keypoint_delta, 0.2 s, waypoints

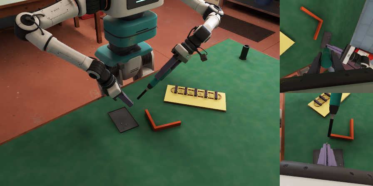R -37 779 879, 50 85 18, 33 0 -94, 2. L 99 657 925, -67 70 -24, -41 -61 -68, 35. Base. Camera 854, 1 63 78, 100 -1 0

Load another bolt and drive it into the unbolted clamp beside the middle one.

R500500500498500505501500496 L496503500504506507496494493
